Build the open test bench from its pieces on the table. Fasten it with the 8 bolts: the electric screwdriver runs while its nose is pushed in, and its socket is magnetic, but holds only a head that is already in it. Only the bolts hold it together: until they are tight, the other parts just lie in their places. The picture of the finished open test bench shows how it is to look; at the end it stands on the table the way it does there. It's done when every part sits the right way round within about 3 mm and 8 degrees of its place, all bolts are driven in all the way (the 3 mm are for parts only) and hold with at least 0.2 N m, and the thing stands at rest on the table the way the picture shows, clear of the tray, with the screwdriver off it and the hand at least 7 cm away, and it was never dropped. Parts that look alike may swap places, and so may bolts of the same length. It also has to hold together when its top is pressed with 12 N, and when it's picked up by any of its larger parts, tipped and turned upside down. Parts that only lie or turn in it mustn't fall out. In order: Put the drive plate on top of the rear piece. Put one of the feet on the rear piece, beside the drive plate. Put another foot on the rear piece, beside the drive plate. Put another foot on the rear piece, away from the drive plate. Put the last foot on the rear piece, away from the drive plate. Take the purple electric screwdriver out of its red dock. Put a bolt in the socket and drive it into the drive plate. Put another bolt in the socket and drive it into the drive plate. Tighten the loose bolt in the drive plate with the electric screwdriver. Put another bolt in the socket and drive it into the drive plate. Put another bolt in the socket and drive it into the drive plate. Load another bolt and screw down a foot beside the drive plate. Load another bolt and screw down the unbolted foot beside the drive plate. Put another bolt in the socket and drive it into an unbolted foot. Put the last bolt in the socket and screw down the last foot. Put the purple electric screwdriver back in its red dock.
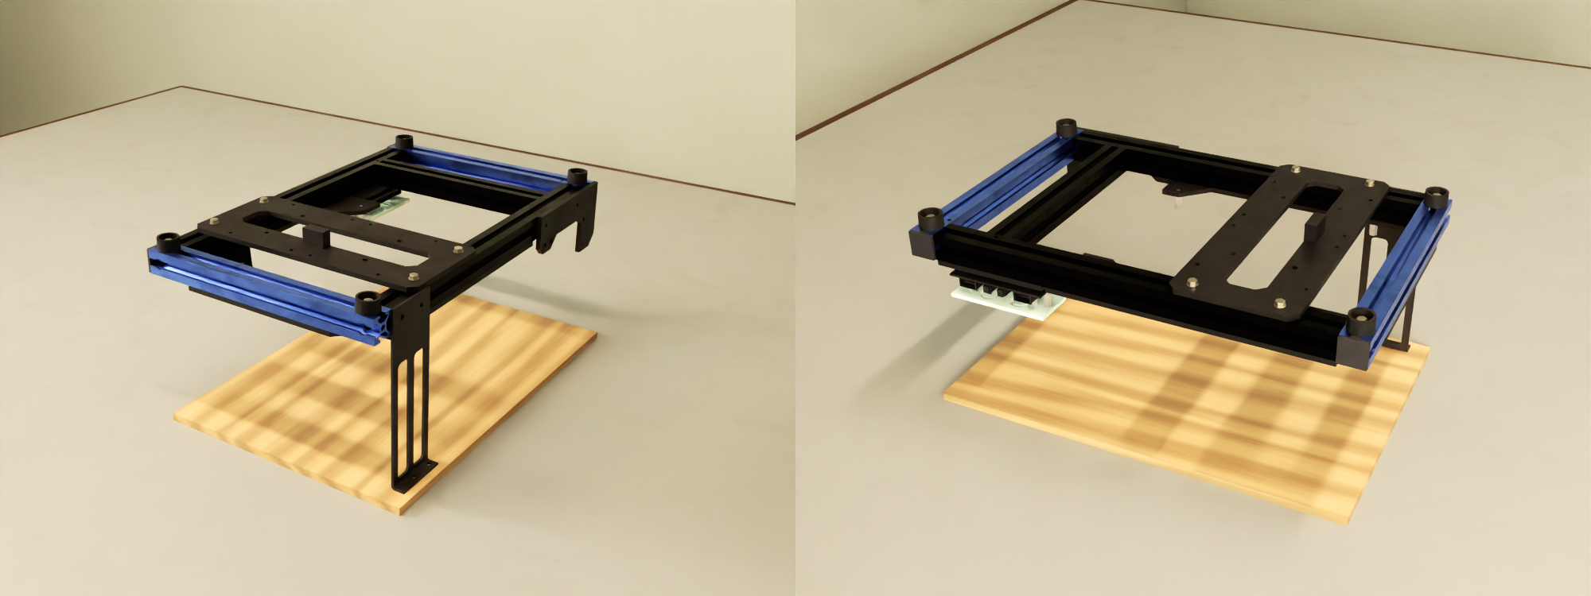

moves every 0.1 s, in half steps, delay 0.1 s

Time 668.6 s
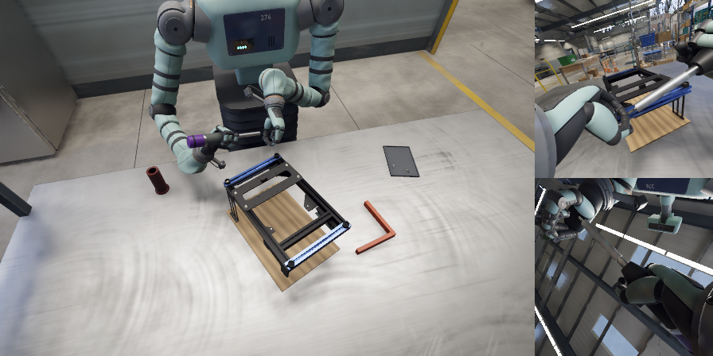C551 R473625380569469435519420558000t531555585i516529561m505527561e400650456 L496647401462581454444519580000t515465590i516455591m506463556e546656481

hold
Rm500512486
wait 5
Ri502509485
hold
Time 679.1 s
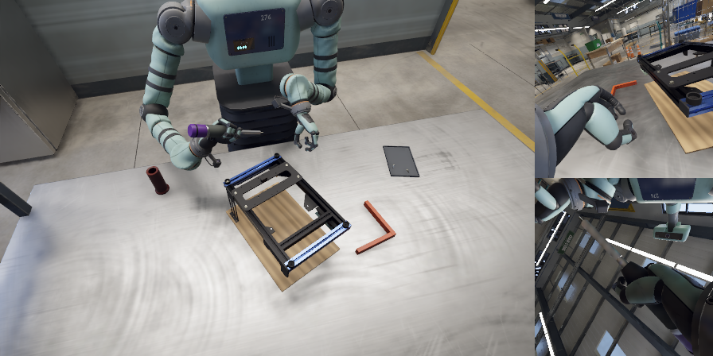C551 R477617380576472442527432568000t531555585i517529561m504527561e395645447 L526656403479587456424514564006t515473591i515448592m505463562e556657490

R545468510476490532500 L594524508509474496500e518498518
R546472512476492532500 L592524510512474497500
R544476513476490532500 L594524510512474497500e513498511
R543482511476490532500m501512485 L592524508510474498500
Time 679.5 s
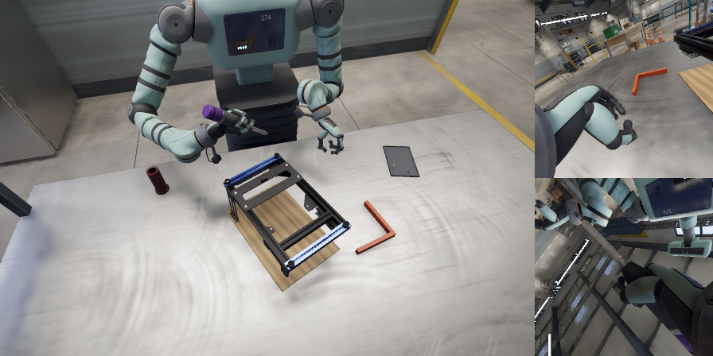C551 R487610381585480451536453581000t531555585i517529561m504527561e392636434 L547662405489591460414511549006t515474591i515447592m505464562e561656494

R545486510476490532500 L592524508510474500500e515496503
R546490512476490532500 L594524508512474499500
R543494511476490532500i501509485 L594522510512474499500e515496493
R543498511474492532500t497503499 L592522510510474500500
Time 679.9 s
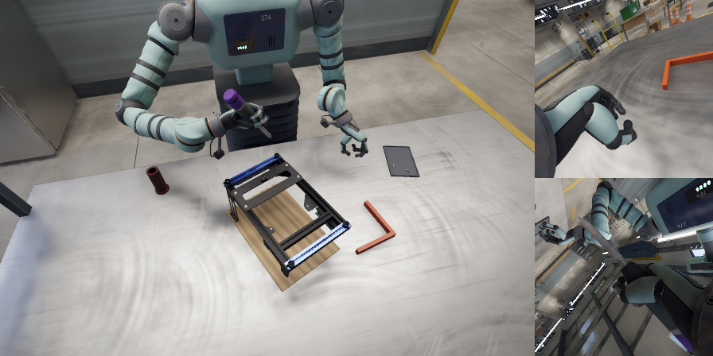C551 R497607383591492460537477590000t531555585i517529561m505527561e392625421 L568668406496594467406508532006t515474591i515447592m505463562e565656495

R545502510474492532500m499512486 L594522508510474500500
R543506511476492532500 L594524508511474502500e520492481
R537510510480492529500 L594524508511474502500
R530514508483494524500 L592524508511474502500
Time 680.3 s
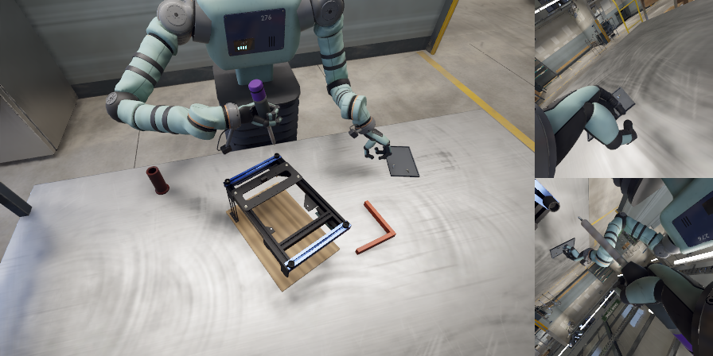C551 R508608385594506466534503594000t531555586i516529561m505527561e396612410 L589674408501597475401504513006t515474591i515447592m505463562e569654493

R524516507488494519500 L588522507509476502500e527488473
R516514507493496514500 L583520506509478502500
R508510506496498509500i502509485 L567514506507482503500
R501506504 L544508504504486501500
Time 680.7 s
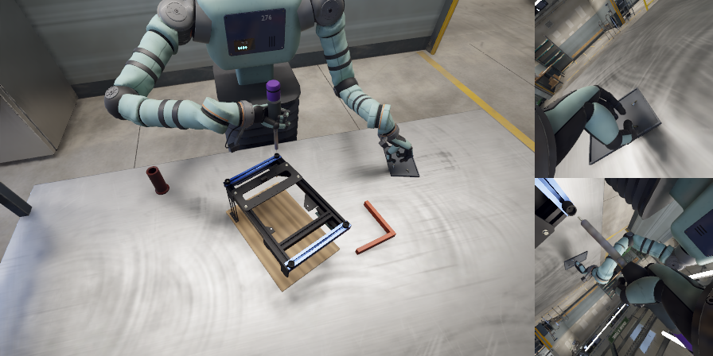C551 R514613386594515468529516594000t530555586i516529561m504527561e400605405 L610680409502598482400502495006t515474591i515447592m505463562e574652488

R498502502 L523502503502492500500
L507498503
hold
hold
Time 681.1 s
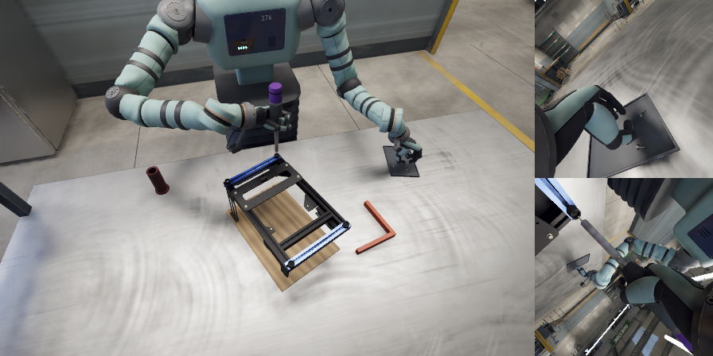C551 R514614386594517469528517594000t531555586i516529561m504527561e401605405 L616681409502599485401501488006t515474591i515447592m505463562e576651485

hold
L498498500
L500498498
Rm501512485 L500500498e509494496
L499502496
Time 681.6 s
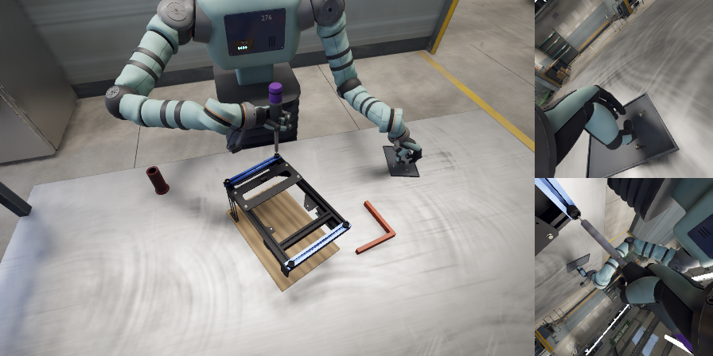C551 R514614386594517469528517594000t531555586i516529561m504527561e401605405 L616681409503599485401501488006t515474591i515447592m505463562e576651485

L501502494
L500502492
Rm500512485 L501502494
L501502494
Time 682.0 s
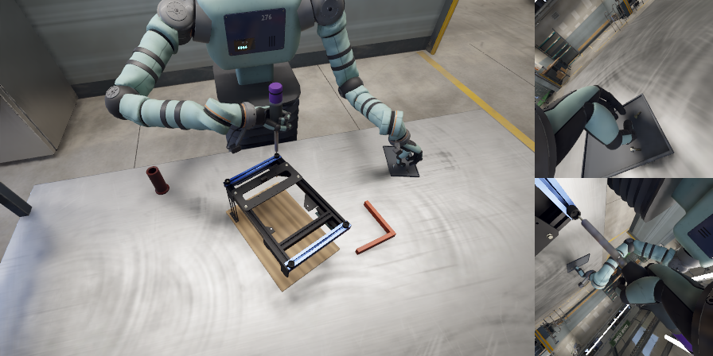C551 R514614387594517469528517594000t531555586i516529561m505527561e401605405 L616683407503599485401501488006t515474591i515447592m505463562e577650484

L501504494
L499504494
L499504496
Rm499512485 L500506498
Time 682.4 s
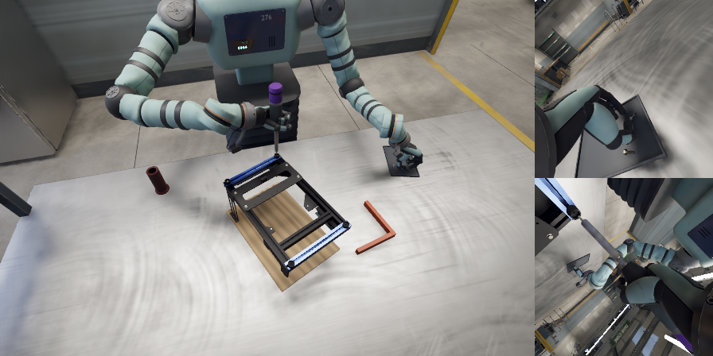C551 R514614386594517469528517594000t531555586i516529561m505527561e401605405 L616684405503599485401501489006t515474591i515447592m505463562e577650482

L500506500
Rt497503498 L498506500
L498504502
L500496502
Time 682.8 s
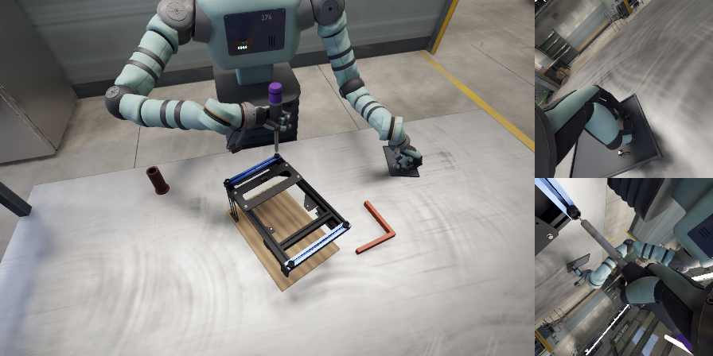C551 R514614387594517469528517594000t530555586i516529561m504527561e401605405 L616686405503599485401501488005t515473590i515447591m505463562e577649482

L500496502
hold
Ri503509485
Rt498503498
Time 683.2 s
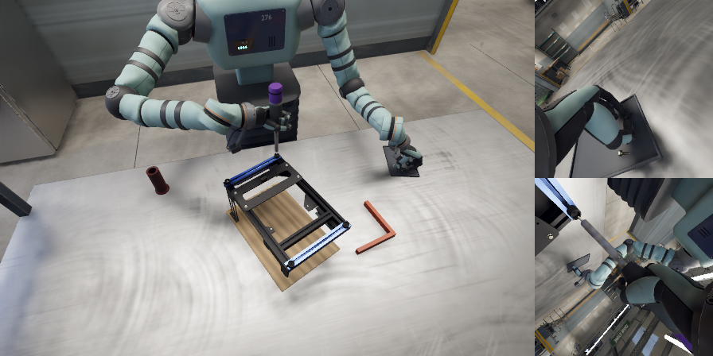C551 R514614386594517469528517594000t530555585i516529561m504527561e401605405 L617686405503599485401501489006t515473590i515447591m505463562e577649482

Rm500512485
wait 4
Ri502509485
Rt498503499
hold
Li500501500
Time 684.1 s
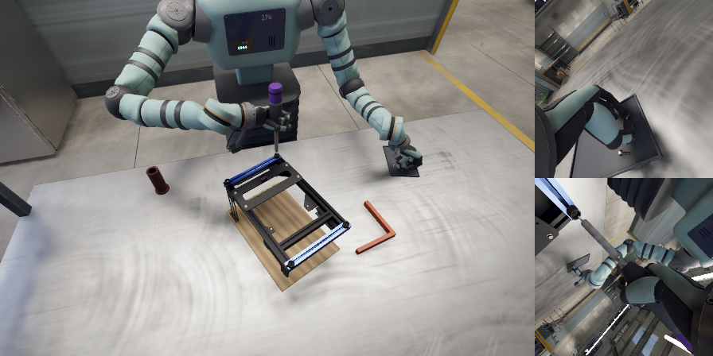C551 R514614386594517469528517594000t530555585i517529561m504527561e401605405 L616686405503599485401501489005t515473590i515447591m505463562e577649482

Rm501512485 L498496498t500498499i500503499m500500498
Lm500500497
L500498500t500498499
Lt500498500i500501500m500500497
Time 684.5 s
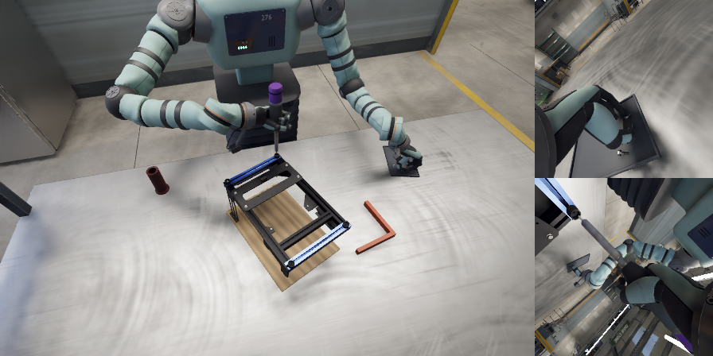C551 R514614386594517469528517594000t531555586i517529561m505527561e401605405 L616686404503599485401501488003t515472590i515449591m505463561e577649482

Rt498504498 L498496502i500501500
Lm500500498
Rm499512485 Lt500498500i500501500
Li500501500
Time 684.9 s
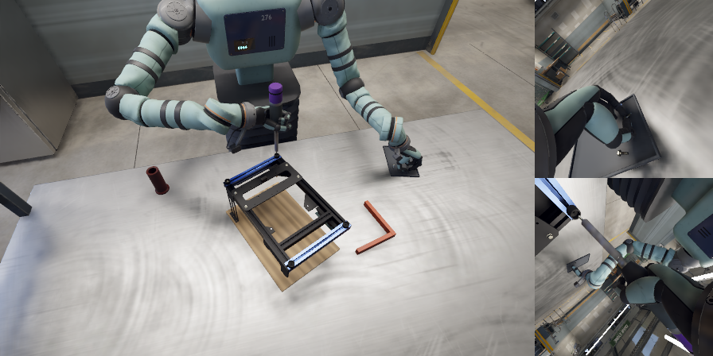C551 R514614386594517469528517594000t531555585i517529561m505527561e401605405 L616686404503599485401501489001t515470590i515451591m505463558e577649482

Li500502500m500500499
Ri501509486
L498496500t500499500
Lt500498499
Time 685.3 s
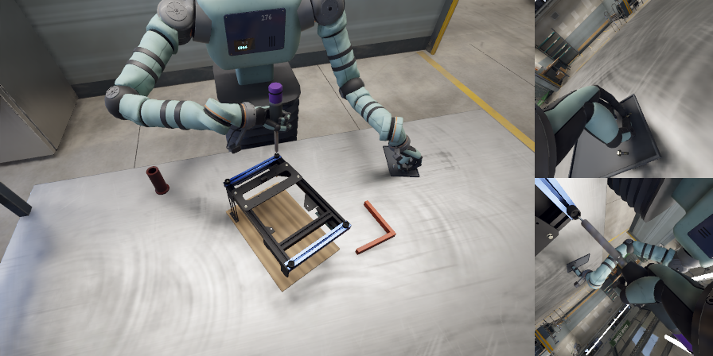C551 R514614386594517469528517594000t531555585i516529561m504527561e401605405 L616686404503599485401501489000t515469590i515452591m505463557e577649482

L498496500i500501499
hold
Li500502500
Lt500499500
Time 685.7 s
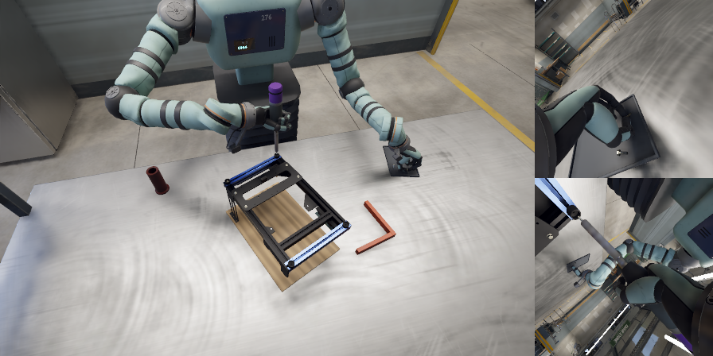C551 R514614386594517469528517594000t531555585i516529561m504527561e401605405 L616686404503599485401501489000t515468589i516452590m505464556e577649481

Ri502509485
Lt500498500
hold
Li500502499
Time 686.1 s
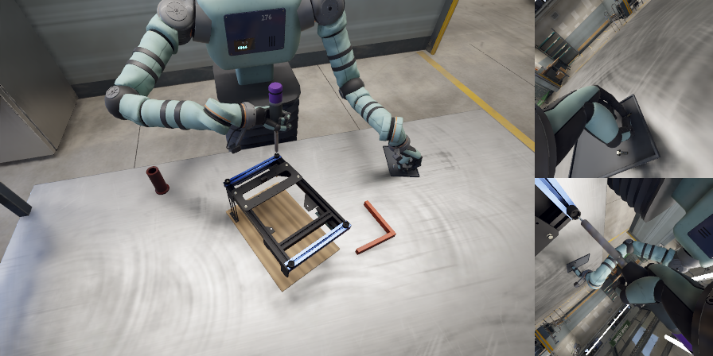C551 R514614386594517469528517594000t531555585i516529561m504527561e401605405 L616686404503599485401501489000t515468590i515453591m505464556e577649481

hold
hold
Rt498503498
L498496502
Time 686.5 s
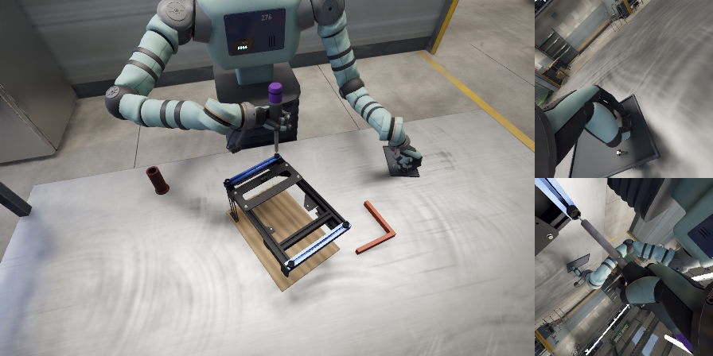C551 R514614386594517469528517594000t531555585i516529561m504527561e401605405 L616686404503599485401501489000t515468590i516453591m505464556e577649481

L495496507
Rm501512485 L492496512
L491498514
L490498512
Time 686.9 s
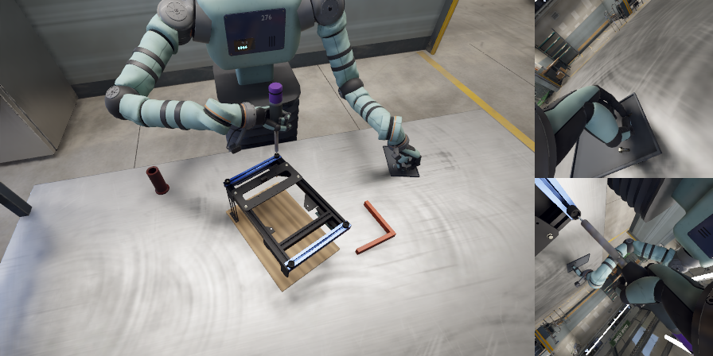C551 R514614386594517469528517594000t531555585i516529561m505527561e401605405 L615686405503599485401501489000t515468590i516453591m505464556e577650482

L490496512
L492496512
Rm500512485 L495498507t500500499i500499500
Lt500505501i499495501m500500502
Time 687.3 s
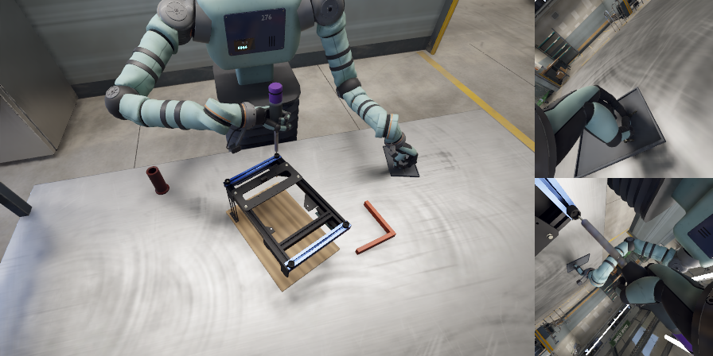C551 R514614386594517469528517594000t531555585i516529561m505527561e401605405 L614686408503599485401501489000t515467590i516454591m505464556e575651485

Lt500506501i499494501
Rm499512485 Lt500505501
Ri502509485 Lt500503500m500500502
Li500499500
